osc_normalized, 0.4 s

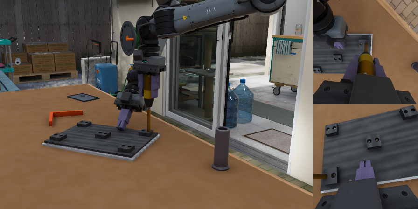R 229 91 33, 48 50 -72, 72 -69 0, 2. L 153 162 160, 1 1 -100, -60 80 0, 35. Base. Camera 517 1144 400, -36 -90 -26, -93 37 1

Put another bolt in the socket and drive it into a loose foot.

[0.000, 0.000, 0.000, 0.000, 0.000, 0.000, 1.00, 0.001, -0.007, 0.026, 0.000, 0.000, 0.000, 0.45, 0.000, 0.000, 0.000]
